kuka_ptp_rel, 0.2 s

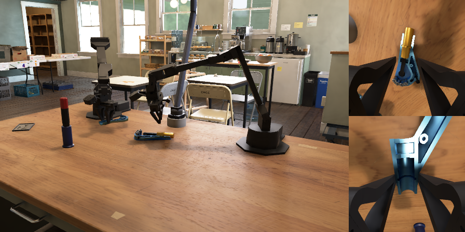R joints 48 -2 128 -2 53 50, 262 -254 48, 2 -1 -100, 2 100 -1, 35. L joints 63 25 81 10 80 -2, 234 54 96, -20 0 -98, 87 46 -17, 38. Camera 1244 776 450, -81 -52 -26, -54 84 0

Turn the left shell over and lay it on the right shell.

R: PTP_REL {A1 3.37, A2 -1.50, A3 -1.99, A4 -4.20, A5 1.48, A6 3.22}
R: GRIP(25.0)
L: PTP_REL {A1 -3.71, A2 2.65, A3 -5.18, A4 4.95, A5 6.44, A6 0.87}
